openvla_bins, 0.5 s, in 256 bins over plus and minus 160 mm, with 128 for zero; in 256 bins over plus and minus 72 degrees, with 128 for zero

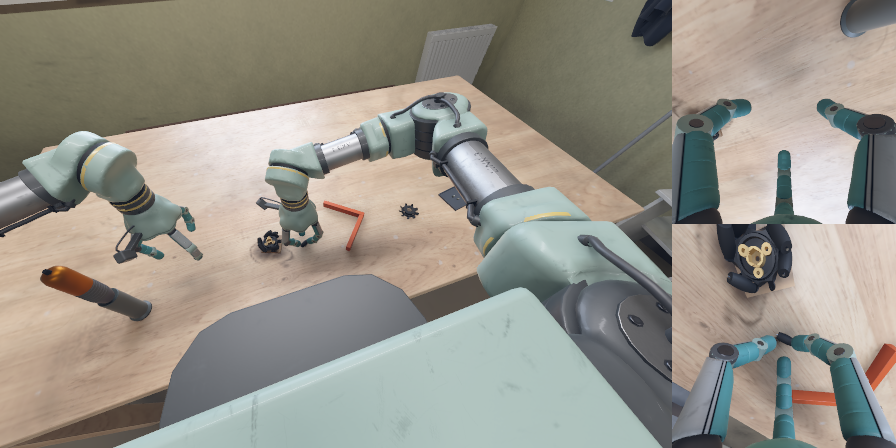R -89 38 643, 0 58 81, 71 -57 41, 21, tips 0 -19 146, 16 9 147, -16 9 147. L -355 49 549, 0 58 82, -88 39 -28, 83, tips 0 50 147, 43 -25 146, -43 -24 146. Base. Camera 1347, 0 -57 -82

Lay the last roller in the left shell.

136 126 140 128 128 128 39 128 128 128 128 128 128 128 128 128 128 128 128 128 128 128 150 128 128 128 128 128 128 128 128 128 128 128 128
